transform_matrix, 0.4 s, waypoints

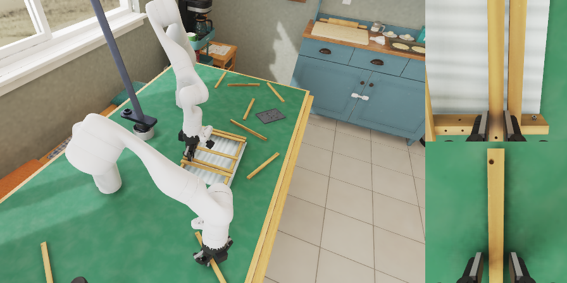R 569 -440 27, 0 0 -100, 61 79 0, 29. L 312 -90 71, -3 -1 -100, 7 -100 1, 15. Camera 678 -801 889, -26 69 -67, 92 40 5
right matrix: -0.790 0.613 0.000 0.569 0.613 0.790 0.000 -0.440 0.000 0.000 -1.000 0.027; gripper: 0.029
left matrix: 0.997 0.073 -0.034 0.312 0.072 -0.997 -0.009 -0.090 -0.035 0.006 -0.999 0.071; gripper: 0.015

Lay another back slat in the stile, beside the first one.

right matrix: -0.791 0.612 0.001 0.569 0.612 0.791 0.000 -0.440 -0.001 0.000 -1.000 0.027; gripper: 0.011
left gripper: 0.013
